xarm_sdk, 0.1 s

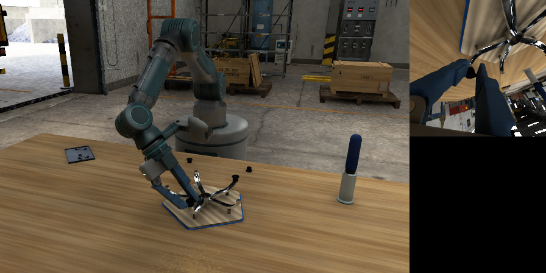R 696 157 834, -1 62 -79, -77 50 40, 20. Base. Camera 1384 407 1265, -90 -28 -34, -31 95 1
arm.set_servo_cartesian([696.4, 156.8, 834.1, 152.9, 28.1, -136.4])
arm.set_gripper_position(184)
base.move(0.0, 0.0, 0.0)

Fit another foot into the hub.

arm.set_servo_cartesian([696.1, 157.5, 831.7, 153.0, 28.1, -136.4])
arm.set_gripper_position(0)
base.move(-0.1, 0.1, 0.0)
